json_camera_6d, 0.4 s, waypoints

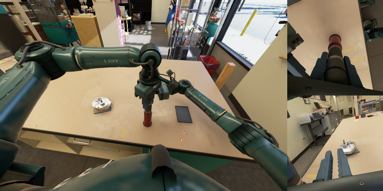R -2 -22 517, -99 11 -2, -9 -69 72, 12. L 20 36 444, 1 73 69, -61 54 -57, 32. Base. Camera 490, 0 -72 -69
{"right": {"position": [-0.002, -0.022, 0.517], "rotation": [-0.061, -0.721, -0.691, -0.089, -0.685, 0.723], "gripper": 0.012}, "left": {"position": [0.020, 0.036, 0.444], "rotation": [0.789, 0.418, -0.450, -0.614, 0.545, -0.571], "gripper": 0.032}, "base": [0.000, 0.000, 0.000]}

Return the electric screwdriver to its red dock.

{"right": {"position": [-0.002, -0.022, 0.517], "rotation": [-0.060, -0.720, -0.692, -0.090, -0.686, 0.722], "gripper": 0.012}, "left": {"position": [0.020, 0.036, 0.443], "rotation": [0.789, 0.418, -0.450, -0.614, 0.543, -0.573], "gripper": 0.000}, "base": [0.000, 0.000, 0.000]}
